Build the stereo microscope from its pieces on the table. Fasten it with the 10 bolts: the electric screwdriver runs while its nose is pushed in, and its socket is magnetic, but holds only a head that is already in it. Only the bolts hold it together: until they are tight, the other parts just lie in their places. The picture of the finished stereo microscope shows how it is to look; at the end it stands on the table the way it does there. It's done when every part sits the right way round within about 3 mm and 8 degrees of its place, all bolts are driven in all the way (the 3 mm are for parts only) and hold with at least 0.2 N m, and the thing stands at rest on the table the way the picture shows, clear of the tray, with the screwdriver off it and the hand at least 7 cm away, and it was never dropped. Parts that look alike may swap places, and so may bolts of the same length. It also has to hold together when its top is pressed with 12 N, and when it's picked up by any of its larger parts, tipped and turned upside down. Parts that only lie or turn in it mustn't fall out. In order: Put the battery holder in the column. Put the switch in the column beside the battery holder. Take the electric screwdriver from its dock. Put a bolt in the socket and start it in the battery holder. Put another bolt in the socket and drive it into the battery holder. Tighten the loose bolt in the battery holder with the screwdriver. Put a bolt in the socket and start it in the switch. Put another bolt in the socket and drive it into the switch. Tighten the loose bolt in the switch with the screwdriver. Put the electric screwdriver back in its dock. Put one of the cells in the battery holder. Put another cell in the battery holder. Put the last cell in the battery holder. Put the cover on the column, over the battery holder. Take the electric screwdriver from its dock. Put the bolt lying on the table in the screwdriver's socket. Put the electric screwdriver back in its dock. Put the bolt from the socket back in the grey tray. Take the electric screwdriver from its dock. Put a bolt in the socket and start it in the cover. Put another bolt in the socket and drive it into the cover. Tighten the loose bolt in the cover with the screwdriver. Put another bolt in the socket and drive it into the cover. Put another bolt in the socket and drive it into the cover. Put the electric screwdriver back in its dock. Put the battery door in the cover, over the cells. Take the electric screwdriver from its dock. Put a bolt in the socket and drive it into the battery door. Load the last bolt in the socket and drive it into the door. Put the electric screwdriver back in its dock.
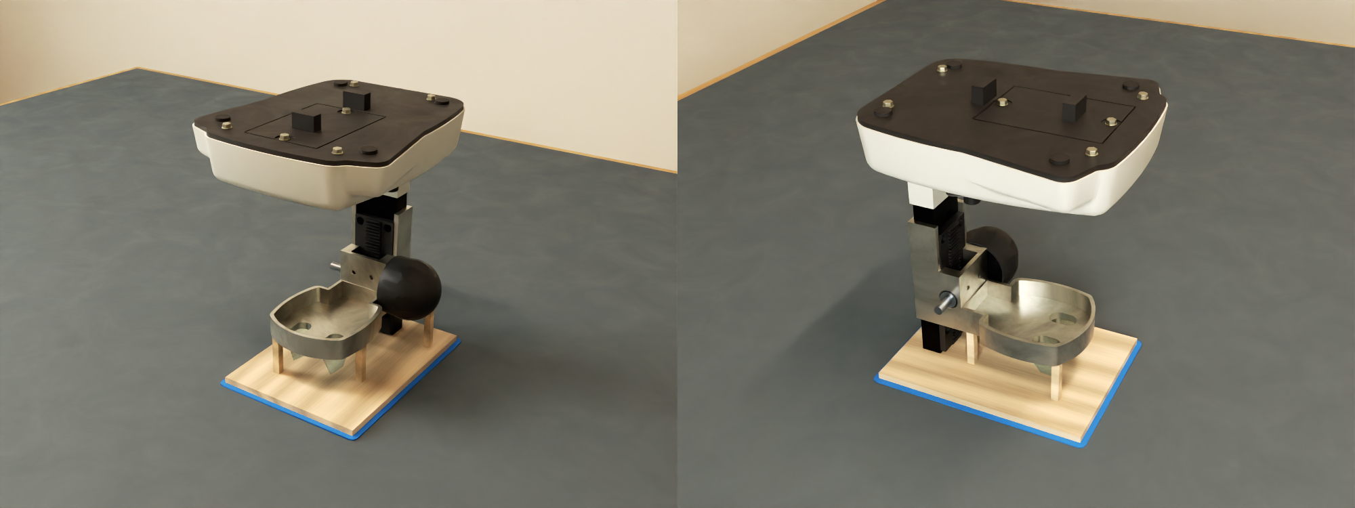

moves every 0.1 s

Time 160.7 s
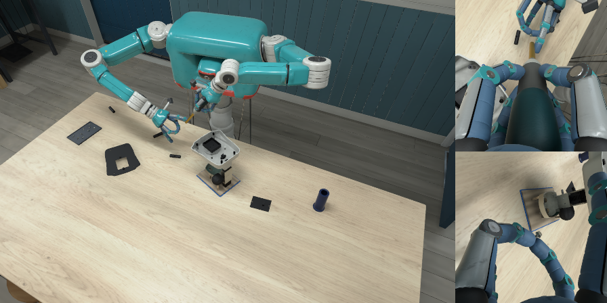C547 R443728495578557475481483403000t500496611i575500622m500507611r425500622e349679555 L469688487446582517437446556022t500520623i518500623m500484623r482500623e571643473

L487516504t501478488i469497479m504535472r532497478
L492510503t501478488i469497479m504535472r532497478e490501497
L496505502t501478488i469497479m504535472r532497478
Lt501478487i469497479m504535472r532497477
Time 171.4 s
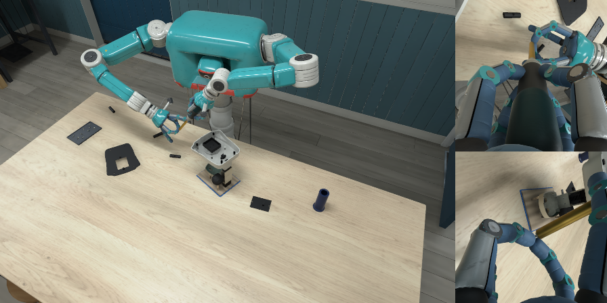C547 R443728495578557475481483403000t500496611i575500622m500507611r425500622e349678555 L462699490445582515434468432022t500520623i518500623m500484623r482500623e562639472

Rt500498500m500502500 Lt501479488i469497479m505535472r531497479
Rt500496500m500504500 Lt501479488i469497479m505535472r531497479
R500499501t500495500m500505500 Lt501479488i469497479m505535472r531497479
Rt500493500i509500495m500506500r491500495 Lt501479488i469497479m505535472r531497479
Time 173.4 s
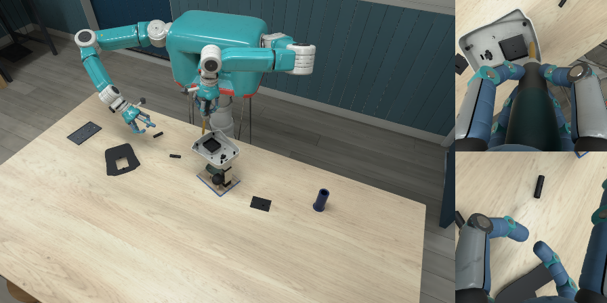C547 R402734505560578480446521418012t500487611i591500613m500513611r404500609e341665574 L478676467489599504408488538022t500520623i518500623m500484623r482500623e557629474

R450511515516517507500 L508499482492532487500t501479488i468497478m505535472r531497479
R452511515515517507500 L505503490495519492500t501479488i468497479m505535472r531497479
R453512514514518507500e499489509 L503502496498509496500t501479488i469497479m505534472r531497479
R453513512514519507500 L501500499t501479488i469497479m505534472r531497479
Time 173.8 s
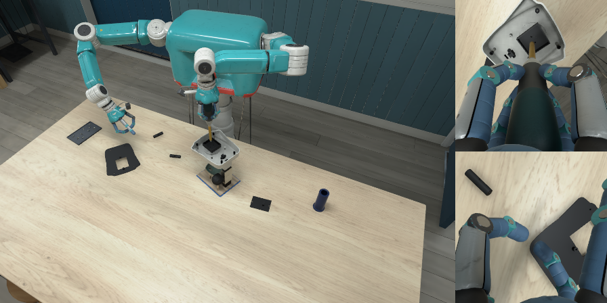C547 R380740511547587485425530442012t500487611i591500613m500513611r404500609e340660581 L480678463500600500421501561022t500520623i518500623m500484623r482500623e551630474

R452513512513519508500 L500498500t501479488i468497478m505535472r531497479
R450513514512519508500 Lt501479488i468497478m505534472r531497479
R449510513511520508500 Lt501479488i468497478m505534472r531497479
R450510514511520509500 Lt501479488i469497479m505534472r531497479
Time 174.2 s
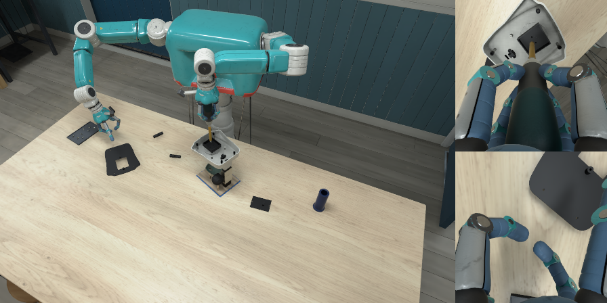C547 R358747516532594489408528472012t500487611i591500613m500513611r404500609e340658583 L480678463500600500421501561022t500520623i518500623m500484623r482500623e551629474

R452511513510520509500 Lt501479488i469497479m505534472r531497479
R452512514509521509500 Lt501479488i469497479m506534472r531497479
R452513515508521510500 Lt501479488i468497478m506534472r531497479
R450513515507521510500 Lt501479488i468497478m506534472r531497479
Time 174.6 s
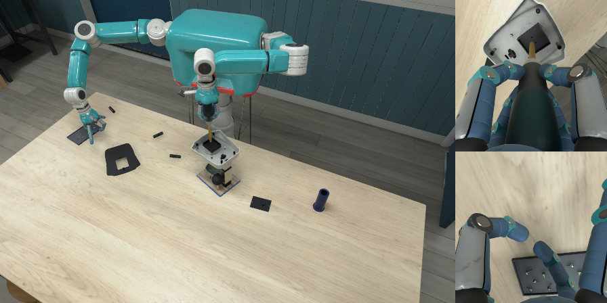C547 R336753522516599495402516506012t500487611i591500613m500513611r404500609e340659584 L480678463500600500420501561022t500520623i518500623m500484623r482500623e551629474

R450512512506521510500e501505492 Lt501479488i468497478m506534472r531497479
R450511509506521510500 Lt501479488i469497479m506534472r531497479e500500502
R457509507504517509500e501508489 Lt501479488i469497479m506534472r531497479
R468508508503513507500 Lt501479488i469497479m506534472r531497479
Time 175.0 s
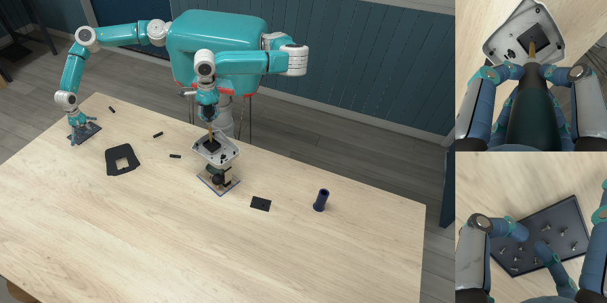C547 R316759526502600500406502534012t500487611i591500613m500513611r404500609e340663580 L479678463500600500420500561022t500520623i518500623m500484623r482500623e551630474

R481500504501508505500 Lt501479488i468497478m506534472r531497479
R494500504 Lt501479488i468497478m506534472r531497479
Lt501479488i468497478m506534472r531497479
Lt501479488i469497479m506534472r531497479
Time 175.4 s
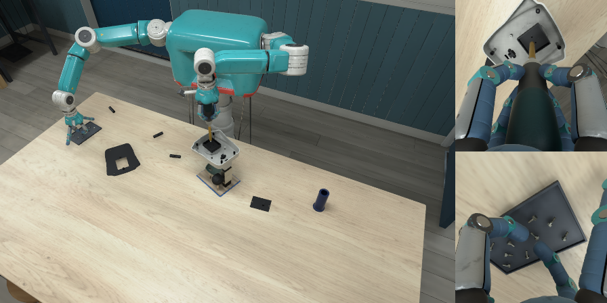C547 R313759527500600501408499539012t500487611i591500613m500513611r404500609e340664579 L480678463500600500420500561022t500520623i518500623m500484623r482500623e551630474

Lt501479488i469497479m506534472r531497479
Lt501479488i469497478m506534472r531497479
Lt501479488i468497478m506534472r530497479
Lt501479488i468497478m506534472r530497479
Lt501479488i469497479m506534473r530497480
Lt501479488i469497479m506534472r530497479
Lt501479488i468497478m506534472r530497479
Lt501479488i468497478m506534472r530497479
Lt501479488i468497479m506534473r530497480
Lt501479488i469497479m506534473r530497480
Lt501479488i469497479m506534473r530497480
Lt501479488i468497478m506534472r530497479
Lt501479488i468497478m506534472r530497479
Lt501479488i468497479m506534473r530497480
Lt501479488i469497479m506534473r530497480
Lt501479488i469497479m506534473r530497480
Lt501479488i468497479m506534473r530497480
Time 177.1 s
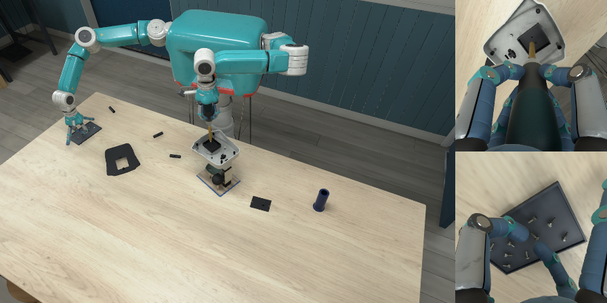C547 R313759527499600501408499538012t500487611i591500613m500513611r404500609e340664579 L480678463500600500420501561022t500520623i518500623m500484623r482500623e551630474

Lt501479488i468497478m506534472r530497479
Lt501479488i468497479m506534473r530497480
Lt501479488i469497479m506534473r530497480
Lt501479488i469497479m506534473r530497480
L500498501t501479488i468497479m506534473r530497480
L499501501t501479488i468497478m506534472r530497479
L498504501t501479488i468497479m506534473r530497480
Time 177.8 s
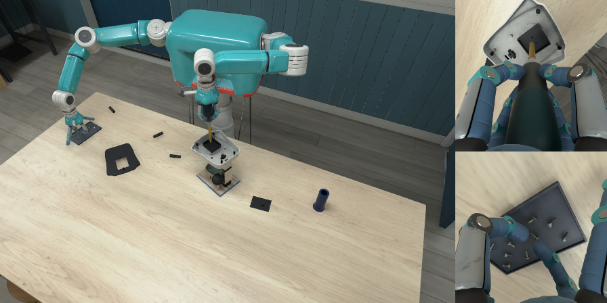C547 R313759527499600501408499538012t500487611i591500613m500513611r404500609e340664579 L479679463500600500420500561022t500520623i518500623m500484623r482500623e551630474

L498506500t501479488i469497479m506534473r530497480
L498507501t501479488i469497479m506534473r530497480
Lt501479488i468497479m506534473r530497480
L500499501t501479488i468497479m506534473r530497480
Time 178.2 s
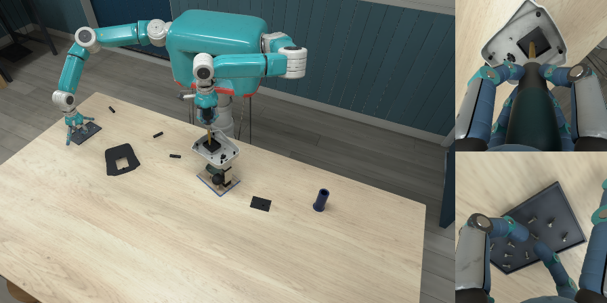C547 R313759526499600501408499538012t500487611i591500613m500513611r404500609e340664579 L478682463500600500421501561022t500520623i518500623m500484623r482500623e550632473

Lt501479488i468497479m506534473r530497480
Lt501479488i469497479m506534473r530497480
Lt501479488i469497479m506534473r530497480
Lt501479488i468497479m506534473r530497480
Lt501479488i468497479m506534473r530497480
Lt501479488i468497479m506534473r530497480
Lt501479488i469497479m506534473r530497480
Lt501479488i469497479m506534473r530497480
Lt501479488i468497479m506534473r530497480
Lt501479488i468497479m506534473r530497480
Lt501479488i468497479m506534473r530497480
Lt501479488i469497479m506534473r530497480
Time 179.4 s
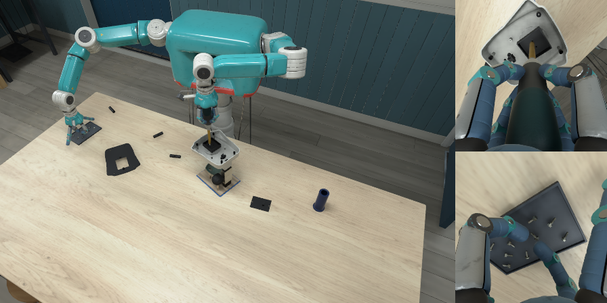C547 R313759526499600501408499538012t500487611i591500613m500513611r404500609e340664579 L478682462500600500420501561022t500520623i518500623m500484623r482500623e550632473

Lt501479488i469497479m506534473r530497480
Lt501479488i468497479m506534473r530497480
Lt501479488i468497478m506534473r530497480
Lt501479488i468497479m506534473r530497480
Lt501479488i469497479m506534473r530497480
Lt501479488i469497479m506534473r530497480
Lt501479488i468497479m506534473r530497480
Lt501479488i468497478m506534473r530497480
Lt501479488i468497479m506534473r530497480
Lt501479488i469497479m506534473r530497480
Lt501479488i469497479m506534473r530497480
L501498501t501479488i468497479m506534473r530497480
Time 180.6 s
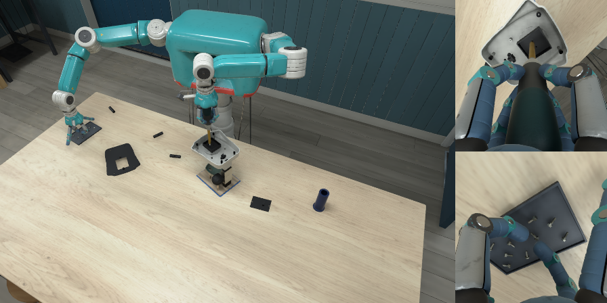C547 R313759527499600501408499538012t500487611i591500613m500513611r404500609e340664579 L478682463500600500420501561022t500520623i518500623m500484623r482500623e550632473

L502500501t501479488i468497478m506534473r530497480
L502501501t501479488i468497479m506534473r530497480
L501501501t501479488i469497479m506534473r530497480
L501501501t501479488i469497479m506534473r530497480
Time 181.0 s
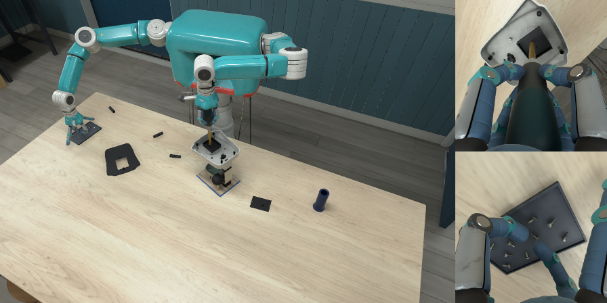C547 R313759526499600501408499538012t500487611i591500613m500513611r404500609e340664579 L479684462500600500420500561022t500520623i518500623m500484623r482500623e551632473

L501501501t501479488i468497478m506534473r530497480
L500501501t501479488i468497478m506534473r530497480
L500501501t501479488i469497479m506534473r530497480
L500500501t501479488i469497479m506534473r530497480
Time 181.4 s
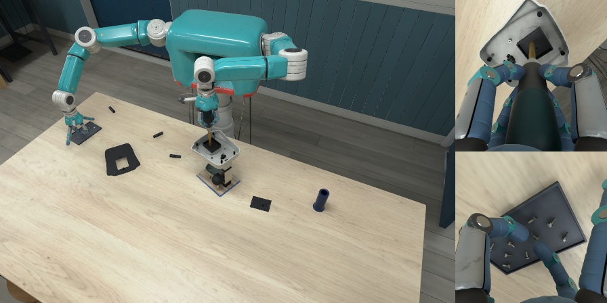C547 R313759526499600501408499538012t500487611i591500613m500513611r404500609e340664579 L479685462500600500420501561022t500520623i518500623m500484623r482500623e551633473

L500500501t501479488i469497479m506534473r530497480
L500500501t501479488i468497478m506534473r530497480
L500498501t501479488i468497478m506534473r530497480
Lt501479488i469497479m506534473r530497480
Lt501479488i469497479m506534473r530497480
Lt501479488i468497478m506534473r530497480
Lt501479488i468497478m506534473r530497480
Lt501479488i469497479m506534473r530497480
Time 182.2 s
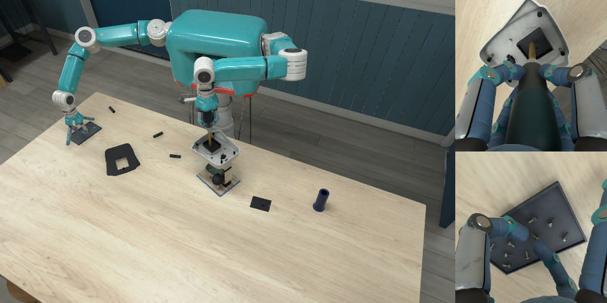C547 R313759527499600501408499538012t500487611i591500613m500513611r404500609e340664579 L479685462500600500420501561022t500520623i518500623m500484623r482500623e551633473

Lt501479488i469497479m506534473r530497480
Lt501479488i468497478m506534473r530497480
Lt501479488i468497478m506534473r530497480
Lt501479488i469497479m507534473r530497480
Lt501479488i469497479m507534473r530497480
Lt501479488i468497478m507534473r530497480
Lt501479488i468497478m507534473r530497480
Lt501479488i469497478m507534473r530497480
Lt501479488i469497479m507534473r530497480
Lt501479488i469497479m507534473r530497480
Lt501479488i469497479m507534473r530497480
Lt501479488i469497479m507534473r530497480
Lt501479488i469497479m507534473r530497480
Lt501479488i469497479m507534473r530497480
L501497501t501479488i469497479m507534473r530497480
L501496501t501479488i469497479m507534473r530497480
L500495501t501479488i469497479m507534473r530497480
L499494502t501479488i469497479m507534473r530497480
L499495502t501479487i469497478m507534473r530497480
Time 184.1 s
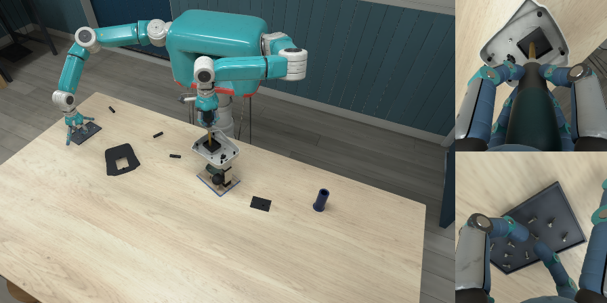C547 R313759526499600501408499538012t500487611i591500613m500513611r404500609e340664579 L479685462500600500420500561022t500520623i518500623m500484623r482500623e551633473

Lt501479487i469497478m507534473r530497480
L500497501t501479488i469497479m507534473r530497480
Lt501479488i469497479m507534472r530497480
Lt501479488i469498479m507534472r530497480
Lt501479488i469498479m507534473r530497480
L500498501t501478488i469498479m507534473r530497480
L500499501t501478488i469498479m507534473r530497480
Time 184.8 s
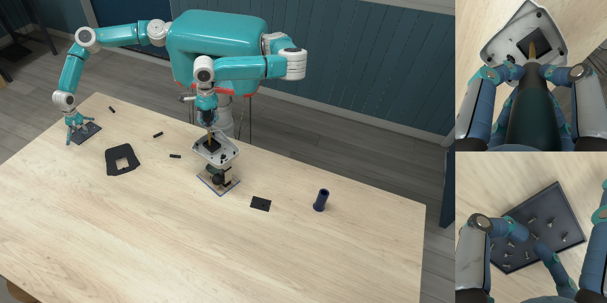C547 R313759527499600501408499538012t500487611i591500613m500513611r404500609e340664579 L478684463500600500420501561022t500520622i518500623m500484623r482500623e550633473

L501500501t501479488i469498479m507534473r530497480
L501500502t501478488i469498479m507534473r530497480
L501500501t501478488i469498479m507534473r530497480
L500500501t501478488i469498479m507534473r530498480
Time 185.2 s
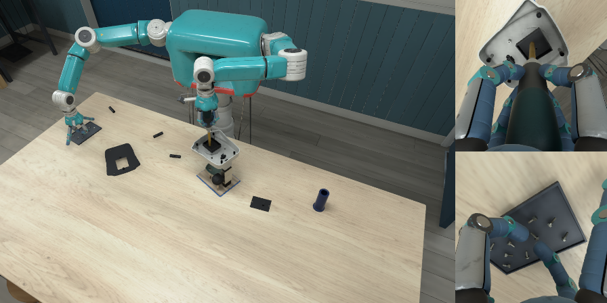C547 R313759527499600501408499538012t500487611i591500613m500513611r404500609e340664579 L479685463500600499420501561022t500520622i518500623m500484623r482500623e551633473

L500498501t501478488i469498479m507534473r530498480
Lt501479488i469498479m507534473r530498480
Lt501478488i469498479m507534473r530498480
Lt501478488i469498479m507534473r530498480
Lt501478488i469498479m507534473r530498480
Lt501478488i469498479m507534473r530498480
Lt501478488i469498479m507534473r530498480
Lt501478488i469498479m507534473r530498480
Lt501478488i469498479m507534473r530498480
Lt501478488i469498479m507534473r529498480
Lt501478488i469498479m507534473r529498480
Lt501478488i469498479m507534474r529498481
Lt501478488i469498479m507534474r529498481
Lt501478488i469498479m507534474r529498481
Lt501478488i469498479m507534473r529498480
Lt501478488i469498479m507534473r529498480
Lt501478488i469498479m507534474r529498481
Lt501478488i469498479m507534474r529498481
Lt501478488i469498479m507534474r529498481
Lt501478488i469498478m507534473r529498480
L501497501t501478488i469498478m507534473r529498480
L501496501t501478488i469498479m507534474r529498481
L501495501t501478488i469498479m507534473r529498481
Lt501478488i469498479m507534473r529498481
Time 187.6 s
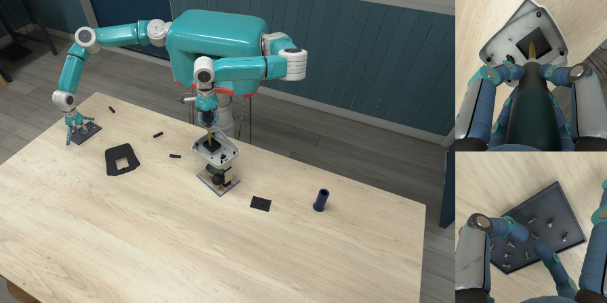C547 R313759526499600501408499538012t500487611i591500613m500513611r404500609e340664579 L479685463500600500420501561022t500520623i518500623m500484623r482500623e551633473

Lt501478488i469498479m507534473r529498481
Lt501478488i469498479m507534473r529498481
Lt501478488i469498479m507534473r529498481
Lt501478488i469498479m507534473r529498481
L500498501t502478488i469498478m507534473r529498480
L500499501t502478488i469498478m507534473r529498480
L501500501t502478488i469498479m507534473r529498481
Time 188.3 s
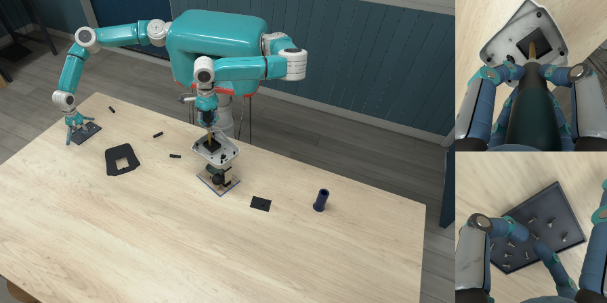C547 R313759527499600501408499538012t500487611i591500613m500513611r404500609e340664579 L479685463500600500420501561022t500520623i518500623m500484623r482500623e551633473

L501500501t502478488i469498479m507534473r529498481
L501500501t502478488i469498479m507534473r529498481
L500500501t502478488i469498479m507534473r529498481
L500500501t502478488i469498479m507534473r529498481
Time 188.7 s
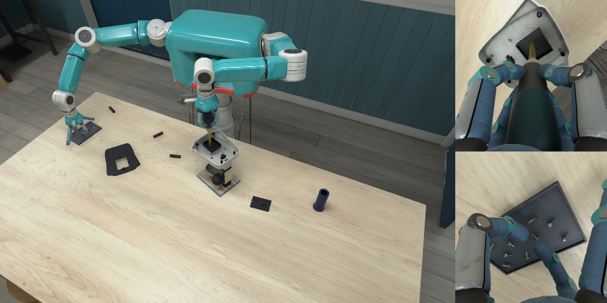C547 R313759527499600501408499538012t500487611i591500613m500513611r404500609e340664579 L479686463500600500420501561022t500520623i518500623m500484623r482500623e551634472

L500500501t502478488i468498478m507534473r529498480
Lt502478488i468498478m507534473r529498480
Lt502478488i469498479m507534474r529498481
Lt502478488i469498479m507534474r529498481
Lt502478488i469498479m507534474r529498481
Lt502478488i468498478m507534473r529498480
Lt502478488i468498478m507534473r529498480
Lt502478488i469498479m507534474r529498481
Lt502478488i469498479m507534474r529498481
Lt502478488i469498479m507534474r529498481
Lt502478487i468498478m507534473r529498480
Lt502478487i468498478m507534473r529498480
L501499501t502478488i469498479m507534474r529498481
L501501501t502478488i469498479m507534474r529498481
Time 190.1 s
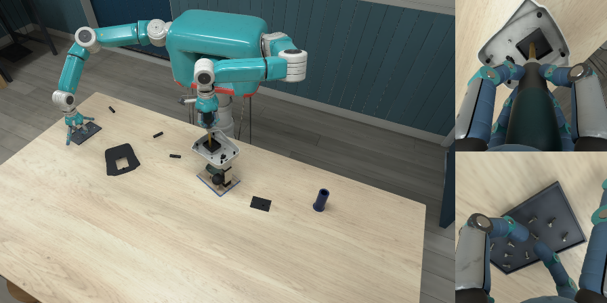C547 R313759527499600501408499538012t500487611i591500613m500513611r404500609e340664579 L479687463500600499420501561022t500520622i517500623m500484623r482500623e551634472

L500502501t502478488i469498479m507534474r529498481
L500503501t502478488i469498479m507534474r529498481
L500504501t502478488i469498479m507534474r529498481
L501503500t502478488i469498479m507534474r529498481
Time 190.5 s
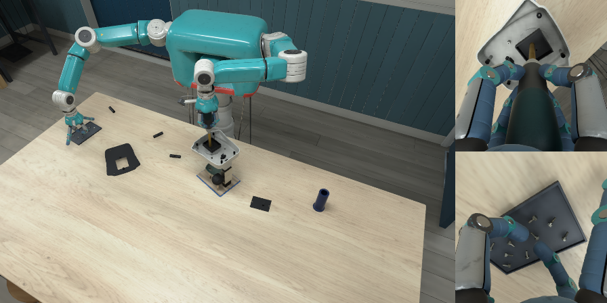C547 R313759527499600501408499538012t500487611i591500613m500513611r404500609e340664579 L479688463500600499420501561022t500520622i517500623m500484623r482500623e551634472

L501503500t502478488i469498479m507534474r529498481
Lt502478488i469498479m507534474r529498481
Lt502478488i469498479m507534474r529498481
Lt502478488i469498479m507534474r529498481
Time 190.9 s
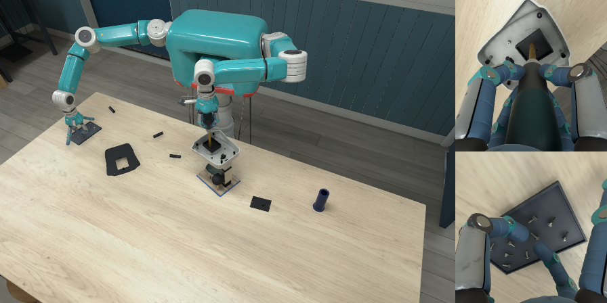C547 R313759527499600501408499538012t500487611i591500613m500513611r404500609e340664579 L479688463500600499420500561022t500520622i517500623m500484623r482500623e551635472

Lt502478488i469498479m507534474r529498481
Lt502478488i469498479m507534474r529498481
Lt502478488i469498479m507534474r529498481
Lt502478488i469498479m507534474r529498481
